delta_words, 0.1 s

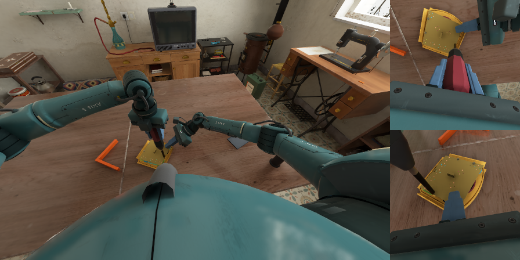R -135 551 350, -77 56 -30, -36 0 93, 0. L -147 394 295, 0 100 -2, 99 0 -15, 33. Base. Camera 586, 0 77 63, 100 0 0

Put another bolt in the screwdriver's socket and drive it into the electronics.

R right 1 down 7 near 1 tipright 1 L down 2 away 1 tipaway 0 close 33 B500500500
